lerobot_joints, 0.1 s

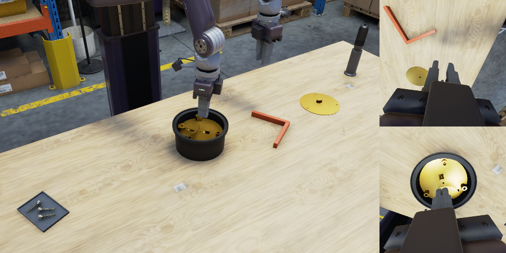R joints -18 64 22 67 -2 28 -23, 490 -50 887, -3 -3 -100, 69 -72 0, 2. L joints 7 43 26 101 0 11 -100, 414 233 951, 1 0 -100, -100 5 -1, 20. Torso joints 870. Base. Camera 1209 -545 1517, -67 42 -62, 53 85 0
{"right_j1.pos": -18.2, "right_j2.pos": 64.2, "right_j3.pos": 22.3, "right_j4.pos": 66.7, "right_j5.pos": -1.8, "right_j6.pos": 28.1, "right_j7.pos": -23.5, "right_grip.pos": 2, "left_j1.pos": 7.2, "left_j2.pos": 43.0, "left_j3.pos": 25.6, "left_j4.pos": 100.7, "left_j5.pos": 0.5, "left_j6.pos": 10.5, "left_j7.pos": -100.2, "left_grip.pos": 21, "t1.pos": 869.7, "forward.pos": 0.0, "left.pos": 0.0, "turn_left.pos": 0.0}

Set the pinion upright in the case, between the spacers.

{"right_j1.pos": -18.6, "right_j2.pos": 67.7, "right_j3.pos": 20.0, "right_j4.pos": 63.0, "right_j5.pos": -3.0, "right_j6.pos": 33.3, "right_j7.pos": -22.1, "right_grip.pos": 0, "left_j1.pos": 7.2, "left_j2.pos": 43.0, "left_j3.pos": 25.6, "left_j4.pos": 100.7, "left_j5.pos": 0.4, "left_j6.pos": 10.5, "left_j7.pos": -100.1, "left_grip.pos": 21, "t1.pos": 869.7, "forward.pos": 0.0, "left.pos": 0.0, "turn_left.pos": 0.0}
